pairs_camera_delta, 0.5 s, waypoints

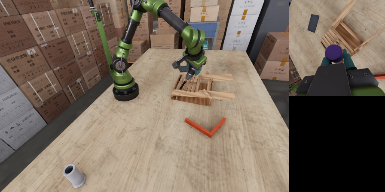R 250 -134 669, 32 33 89, 57 67 -46, 38. Camera 504, -10 -80 -60

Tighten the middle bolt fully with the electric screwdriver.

position x=-13 y=-12 z=-10 rotation rx=-0.9 ry=+5.4 rz=-7.0 grip=-38
